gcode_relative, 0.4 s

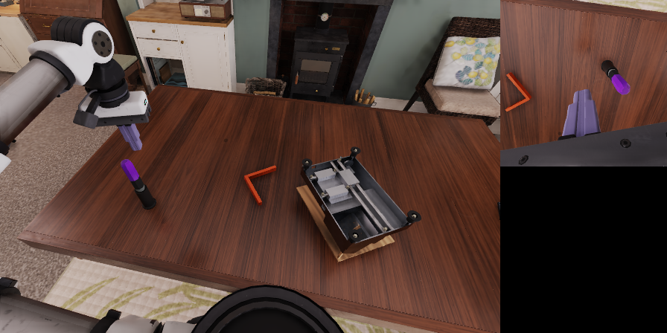R 590 350 329, 1 0 -100, -32 95 0, 0. Base. Head 11 48. Camera 247 15 695, 66 13 -74, 19 -98 0

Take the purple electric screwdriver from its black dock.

G91 G1 X3.4 Y6.3 Z-4.5 A0.0 B0.0 C7.9 S40.0
